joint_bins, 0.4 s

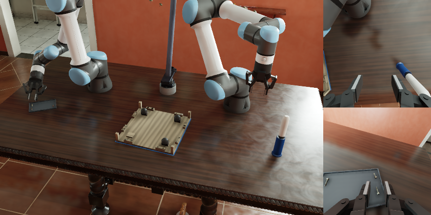R joints -100 10 145 118 38 38, 336 -709 49, 84 22 -50, 33 -93 14, 26. L joints -46 -35 124 89 90 -51, 329 503 276, 0 0 -100, 9 100 0, 56. Camera 1724 401 1075, -80 -20 -56, -25 97 1

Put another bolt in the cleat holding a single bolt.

131 130 129 135 126 133 35 128 128 128 128 128 128 166
